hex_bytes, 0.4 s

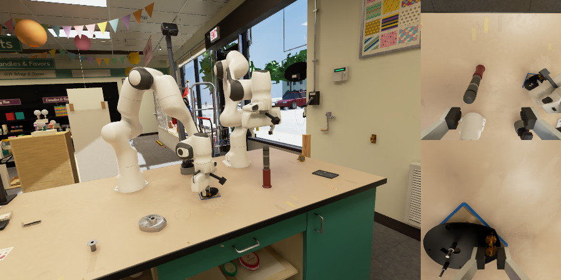R -53 435 965, 1 100 0, -45 0 -90, 15. L 232 171 983, 0 100 0, -92 0 -40, 80. Camera 1227, -1 18 98, 100 7 0

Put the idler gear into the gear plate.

7DE7FD7988098268ABFE68007FF800800800800000
